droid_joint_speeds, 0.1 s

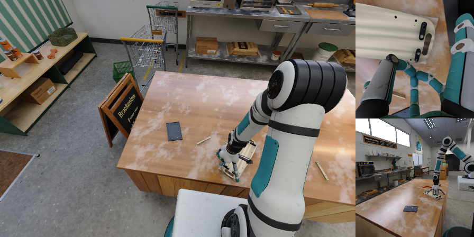R joints 2 34 135 -1 11 -105, 408 -14 57, 0 0 -100, -23 97 0, 4, tips 0 -9 126, 109 -35 133, 7 8 128, -7 8 128, -110 -35 132. Torso joints 720. Base. Camera 17 198 900, 61 9 -78, 15 -99 0

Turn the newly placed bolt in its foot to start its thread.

[-0.03, 0.00, 0.03, 0.01, -0.10, 0.35, 0.97, 0.000, -0.135, 0.112, 0.076, -0.030, -0.070, 0.081, 0.100, 0.103, -0.073, 0.104, 0.105, -0.070, -0.022, -0.062, 0.000, 0.000, 0.000, 0.00]
